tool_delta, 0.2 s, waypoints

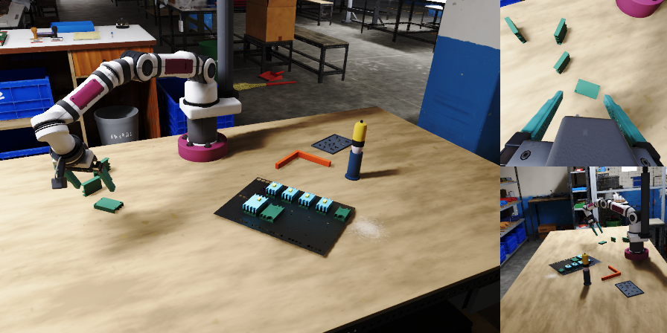R -382 533 882, 6 86 50, 99 0 -12, 80. Camera 621, 1 47 88, 100 -2 0

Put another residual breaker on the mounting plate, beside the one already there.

R500500501
